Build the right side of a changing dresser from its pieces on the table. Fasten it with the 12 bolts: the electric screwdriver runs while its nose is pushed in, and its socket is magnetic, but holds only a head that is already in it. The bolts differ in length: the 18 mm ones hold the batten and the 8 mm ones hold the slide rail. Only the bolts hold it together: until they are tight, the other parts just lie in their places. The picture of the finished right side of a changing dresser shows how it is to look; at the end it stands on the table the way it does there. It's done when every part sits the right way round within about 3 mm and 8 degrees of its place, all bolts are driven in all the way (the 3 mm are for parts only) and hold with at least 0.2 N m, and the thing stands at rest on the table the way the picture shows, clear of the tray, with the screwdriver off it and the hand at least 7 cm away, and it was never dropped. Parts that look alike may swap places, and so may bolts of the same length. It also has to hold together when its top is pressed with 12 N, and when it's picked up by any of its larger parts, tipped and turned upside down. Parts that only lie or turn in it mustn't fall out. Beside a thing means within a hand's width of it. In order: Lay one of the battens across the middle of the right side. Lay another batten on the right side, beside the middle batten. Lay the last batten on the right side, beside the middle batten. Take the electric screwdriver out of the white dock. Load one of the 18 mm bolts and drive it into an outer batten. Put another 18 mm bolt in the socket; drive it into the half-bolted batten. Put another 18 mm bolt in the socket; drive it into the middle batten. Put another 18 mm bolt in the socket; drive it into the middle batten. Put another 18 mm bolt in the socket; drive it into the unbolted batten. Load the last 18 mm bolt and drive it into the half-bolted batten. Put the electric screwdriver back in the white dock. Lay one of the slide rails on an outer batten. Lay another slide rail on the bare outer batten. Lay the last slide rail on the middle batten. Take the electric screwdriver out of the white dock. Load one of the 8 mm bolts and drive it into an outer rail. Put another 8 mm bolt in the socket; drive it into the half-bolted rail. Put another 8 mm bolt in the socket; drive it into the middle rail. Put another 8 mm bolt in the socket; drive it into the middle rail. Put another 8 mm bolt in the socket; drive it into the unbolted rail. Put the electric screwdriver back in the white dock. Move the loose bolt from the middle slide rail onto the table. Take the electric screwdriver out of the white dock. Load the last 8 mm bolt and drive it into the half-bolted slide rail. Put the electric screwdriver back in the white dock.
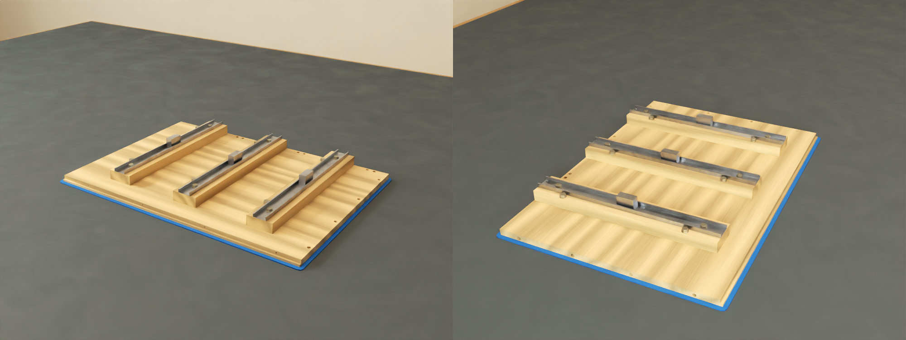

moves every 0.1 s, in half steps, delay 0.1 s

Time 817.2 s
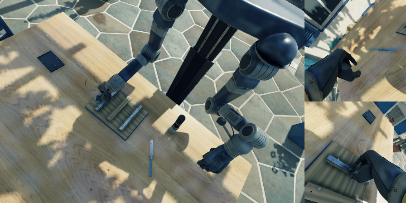C563 R467717354515598489423519561011t515528625i515566625m506543573r490541565l479540559e526671408 L582668263500600501577499564011t515471625i515435625m507456574r490459566l479461559e613671329

R502494499
hold
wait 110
R501498502 L499500503
R501492502 L490500502503504501500
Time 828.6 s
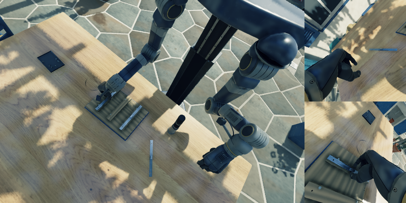C563 R467716354515598489423519561011t515528625i515565625m506543574r490540566l479539560e525671407 L582668263501600501577499564011t515471625i515435625m507456574r490459566l479461559e613671329

R501482502 L478504504505510502500
R501468502 L460516506508518504500
R503456501e480498499 L445530507511524507500
R503460501 L434542507513528508500
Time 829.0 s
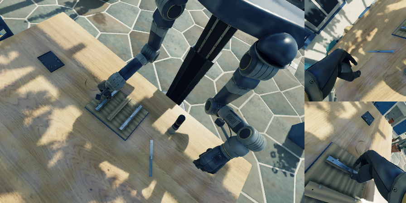C563 R467713354515598488423519561011t515528625i515565625m506543574r490540566l479539560e525671407 L577670263499600505582498558011t515471625i515435625m507456574r490459566l479461559e612671328

R499470503 L432552507515530507500
R501484502 L433558509515528505500
L435562509513528506500
L437562508513528508500
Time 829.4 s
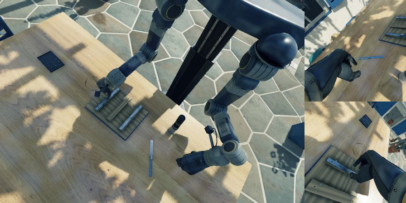C563 R467706354515598489423519561011t515528625i515565625m506543574r490540566l479539560e522671407 L562681265497599517592496538011t515471625i515435625m507456574r490459566l479461559e611670325

L439564507513528508500
L436566506513528508500
L436566506513528508500
L443560506512526509500
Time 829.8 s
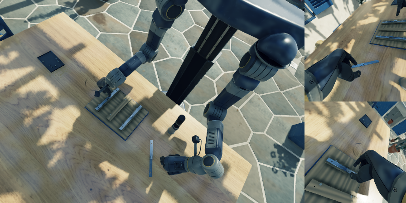C563 R467706354515598489423519561011t515528625i515565625m506543574r490540566l479539560e522671407 L548696267497596529599498516011t515471625i515435625m507456574r490459566l479461559e608669319

L451552507511522507500
L466536506506514506500
L480520503503508503500
L494508502
